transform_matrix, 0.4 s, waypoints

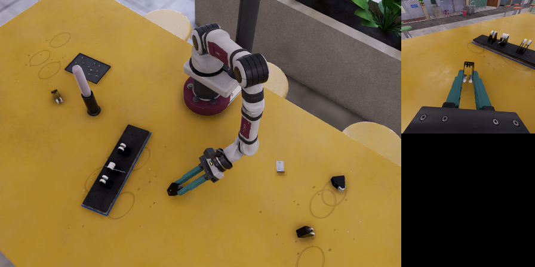R 350 165 802, 78 -41 -46, -52 -85 -12, 22. Camera 673 495 1875, -41 -32 -85, -62 79 0
matrix: 0.342 -0.518 0.784 0.350 -0.337 -0.846 -0.412 0.165 0.877 -0.123 -0.464 0.802; gripper: 0.022

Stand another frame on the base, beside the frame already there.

matrix: 0.057 -0.636 0.769 0.368 -0.657 -0.604 -0.451 0.171 0.751 -0.480 -0.453 0.810; gripper: 0.000
